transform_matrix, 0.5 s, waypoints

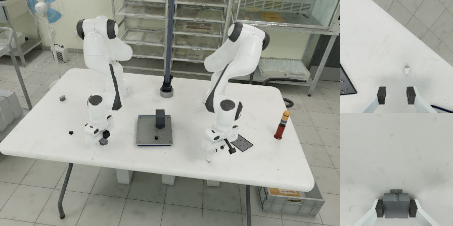R 571 -299 17, 0 0 -100, -92 40 0, 38. L 625 357 106, -1 0 -100, 58 -82 -1, 34. Camera 1648 196 1075, -80 -8 -60, -13 99 4
right matrix: -0.399 -0.917 0.002 0.571 -0.917 0.399 -0.002 -0.299 0.001 -0.003 -1.000 0.017; gripper: 0.038
left matrix: 0.815 0.579 -0.008 0.625 0.579 -0.815 0.004 0.357 -0.005 -0.008 -1.000 0.106; gripper: 0.034

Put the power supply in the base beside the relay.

right matrix: -0.337 -0.942 0.002 0.569 -0.942 0.337 -0.002 -0.287 0.001 -0.002 -1.000 0.036; gripper: 0.028
left matrix: 0.815 0.579 -0.008 0.625 0.579 -0.815 0.004 0.358 -0.005 -0.008 -1.000 0.106
